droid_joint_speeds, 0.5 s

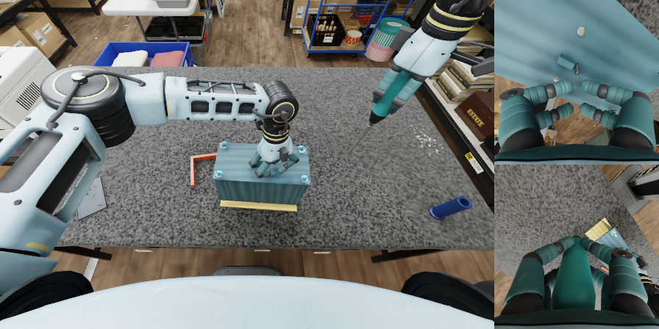R joints 104 63 -83 103 -79 107 88, 452 -293 1159, 1 0 -100, -71 71 -1, 7, tips 21 -11 128, 19 12 129, -19 7 128, -19 -10 128. L joints 90 4 -102 82 -80 76 12, 403 -76 952, -14 -6 -99, 43 -91 0, 8, tips 19 12 109, 19 -12 109, -19 -12 109, -19 12 109. Torso joints 754. Base. Head 0 58. Camera 124 -2 1440, 53 0 -85, 0 -100 0

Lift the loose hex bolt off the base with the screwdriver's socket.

[0.00, 0.00, 0.00, 0.00, 0.00, 0.00, 0.00, 1.00, 0.000, 0.000, 0.000, 0.000, 0.000, 0.000, 0.000, 0.000, 0.000, 0.000, 0.000, 0.000, -0.03, -0.32, -0.05, -0.49, 0.14, 0.37, -0.23, 0.93, 0.000, 0.000, 0.000, 0.000, 0.000, 0.000, 0.000, 0.000, 0.000, 0.000, 0.000, 0.000, 0.000, 0.000, 0.000, 0.000, 0.00, 0.00]
